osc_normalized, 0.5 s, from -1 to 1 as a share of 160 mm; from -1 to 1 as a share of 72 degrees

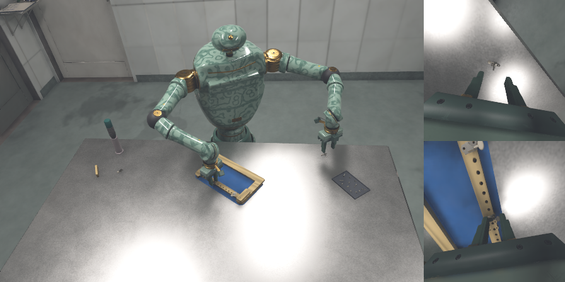R 533 -248 37, -4 0 -100, 54 -84 -2, 24. L 551 353 64, 0 1 -100, -14 99 1, 46. Base. Camera 1630 -416 1282, -74 13 -66, 26 96 -11

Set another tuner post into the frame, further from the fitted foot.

[-0.001, -0.005, -0.003, 0.000, 0.000, 0.000, 1.00, 0.000, 0.000, 0.000, 0.000, 0.000, 0.000, 0.16, 0.000, 0.000, 0.000]
